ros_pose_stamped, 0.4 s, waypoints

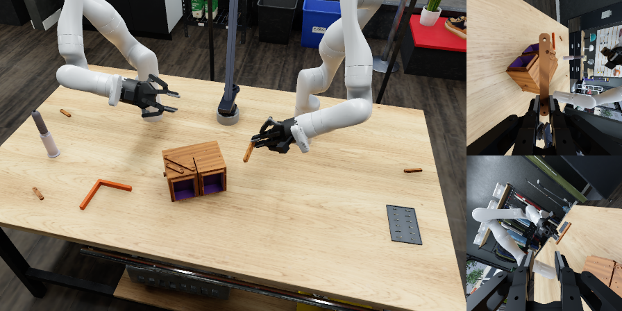R 409 -79 375, 0 99 -12, 55 -10 -83, 34. L 387 195 254, 0 -85 -53, -12 -53 84, 13. Camera 1250 296 1046, -69 -15 -70, -22 98 1
right_pose: {position: {x: 0.4093, y: -0.0788, z: 0.3751}, orientation: {x: -0.718, y: -0.215, z: -0.188, w: 0.635}}
right_gripper: {position: 0.0341}
left_pose: {position: {x: 0.3869, y: 0.1945, z: 0.2540}, orientation: {x: 0.874, y: -0.052, z: 0.030, w: 0.483}}
left_gripper: {position: 0.0129}

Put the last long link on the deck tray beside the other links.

right_pose: {position: {x: 0.4085, y: -0.0722, z: 0.3738}, orientation: {x: -0.708, y: -0.208, z: -0.186, w: 0.648}}
left_pose: {position: {x: 0.3848, y: 0.0903, z: 0.3198}, orientation: {x: 0.752, y: -0.151, z: 0.128, w: 0.629}}
left_gripper: {position: 0.0004}
